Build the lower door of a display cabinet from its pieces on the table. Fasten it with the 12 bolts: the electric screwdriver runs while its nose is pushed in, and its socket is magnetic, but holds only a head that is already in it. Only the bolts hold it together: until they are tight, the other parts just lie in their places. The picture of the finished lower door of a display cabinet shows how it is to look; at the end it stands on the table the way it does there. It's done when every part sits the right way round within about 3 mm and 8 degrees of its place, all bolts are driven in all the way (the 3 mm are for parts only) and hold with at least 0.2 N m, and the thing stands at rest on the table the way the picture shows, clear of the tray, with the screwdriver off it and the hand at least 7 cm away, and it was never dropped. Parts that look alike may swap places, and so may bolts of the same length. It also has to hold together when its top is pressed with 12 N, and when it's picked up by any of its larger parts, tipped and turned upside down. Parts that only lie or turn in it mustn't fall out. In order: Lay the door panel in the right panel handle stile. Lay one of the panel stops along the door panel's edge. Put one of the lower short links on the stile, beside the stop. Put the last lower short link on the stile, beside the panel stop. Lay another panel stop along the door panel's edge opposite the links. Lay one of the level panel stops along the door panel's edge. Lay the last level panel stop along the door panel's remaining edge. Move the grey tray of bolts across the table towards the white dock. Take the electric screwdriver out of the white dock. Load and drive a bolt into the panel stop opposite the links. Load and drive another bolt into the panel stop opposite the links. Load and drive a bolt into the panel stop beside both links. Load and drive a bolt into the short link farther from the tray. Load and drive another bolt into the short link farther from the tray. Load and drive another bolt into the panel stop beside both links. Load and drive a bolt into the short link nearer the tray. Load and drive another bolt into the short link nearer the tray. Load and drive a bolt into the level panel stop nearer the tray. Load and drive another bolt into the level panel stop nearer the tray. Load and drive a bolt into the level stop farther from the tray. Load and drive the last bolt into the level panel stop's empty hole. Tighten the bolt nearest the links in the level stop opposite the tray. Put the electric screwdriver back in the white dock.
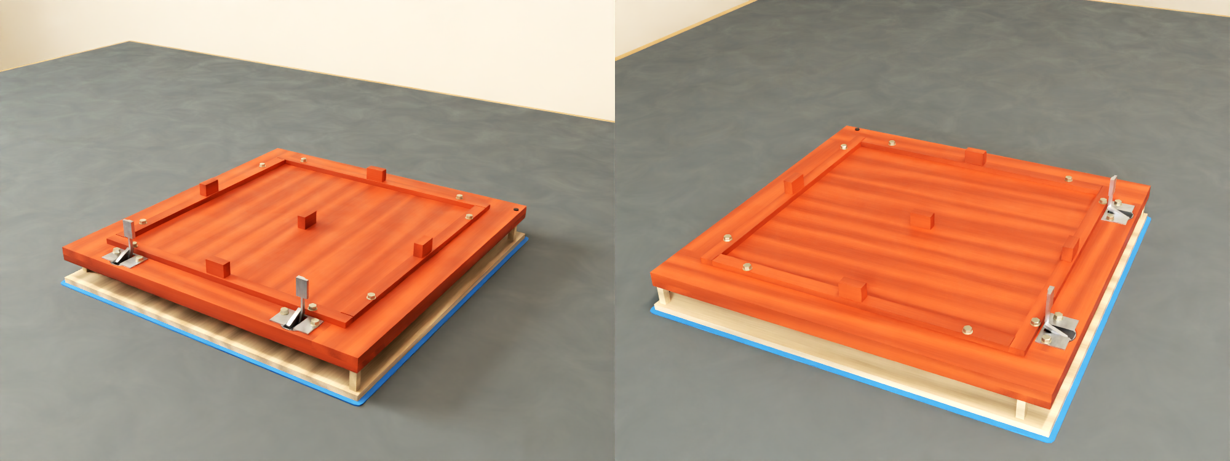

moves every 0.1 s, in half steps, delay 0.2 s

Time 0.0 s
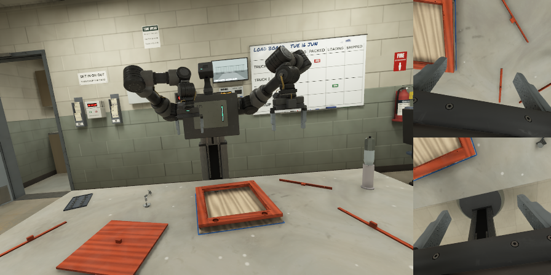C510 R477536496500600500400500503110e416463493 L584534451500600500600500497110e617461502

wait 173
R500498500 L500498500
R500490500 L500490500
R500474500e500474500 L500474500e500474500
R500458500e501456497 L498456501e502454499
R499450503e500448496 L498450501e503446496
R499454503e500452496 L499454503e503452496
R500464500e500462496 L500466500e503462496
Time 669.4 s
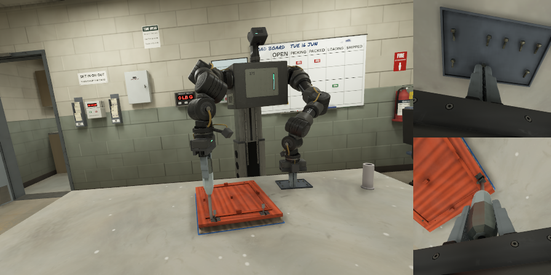C510 R496559404500600500472500404034e499470464 L596608470500600500599500488002e641512499

hold
R501506502 L499500498500500500505
L499494498
L499486498
L499476498498502501500
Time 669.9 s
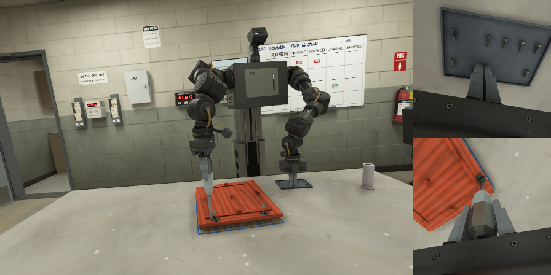C510 R496560404500600499472500404034e499470464 L596608470500600500599500488002e642512499

R501506502 L499470498499508503500
L496464495496522506500
L492464493494536512500
R500506500 L487470491490556516500
L483480488483572521500e553478490
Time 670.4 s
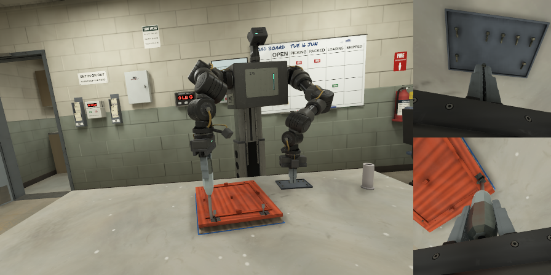C510 R496560404500600499472500404034e499470464 L595600470497600498597503478002e648508497

L479486488478584524500
L477492489472590524500
L475494490466594523500
L475494490462592522500e547488502
R500506500 L474492488455590521500
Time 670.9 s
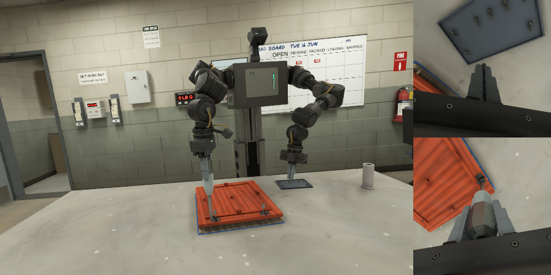C510 R496560404500600500472500404034e500470464 L590596467474596489559507419002e661504496

L476490487449588520500
L476490487444584518500
L476490487441582515500e523496502
L476490487436578515500
L478488486431576513500
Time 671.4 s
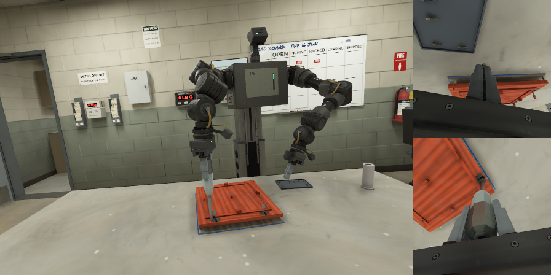C510 R496560404500600500472500404034e500471464 L584594464447583482486470406002e669502497

R500506500 L478490486426570513500
R501506502 L478490486421566511500e509530518
L479490488418560510500e509542524
L478488486413558508500e507550528
R500508500 L478490486412552506500
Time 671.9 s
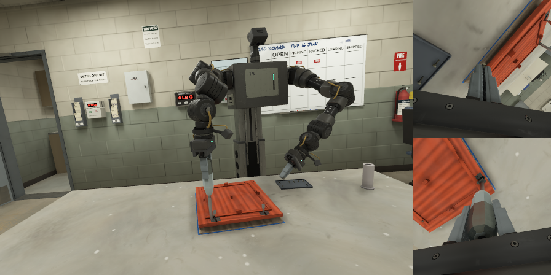C510 R496560404500600500472500404034e500470464 L578591461426562475446423467002e672507500

L480488485410546505500e491548524
L481488487405542505500
L481488489403536506500e479554530
L480488490404530503500
L482490491404524503500
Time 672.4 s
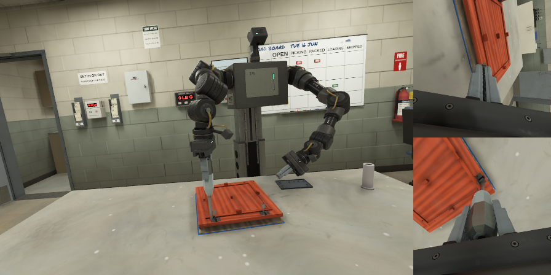C510 R496560404500600500472500404034e500471464 L573588457412536471453431555002e669518506

L483490492413520504500
R500508500 L486490493426514502500
L488492494445508502500
L494494496465504501500
L496498497483502501500
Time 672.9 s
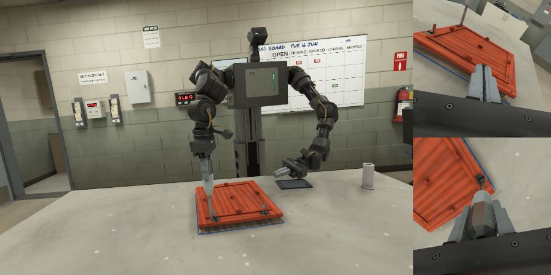C510 R496561404500600500472500404034e500471464 L568585455405511470469489594002e657529512

hold
hold
hold
hold
hold
